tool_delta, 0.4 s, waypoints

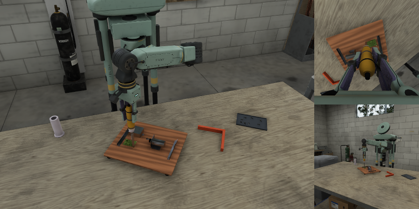R -115 579 729, -1 100 2, -79 -1 61, 29. Base. Camera 779, -1 58 81, 100 1 0

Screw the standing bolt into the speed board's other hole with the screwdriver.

R499501501499499500471
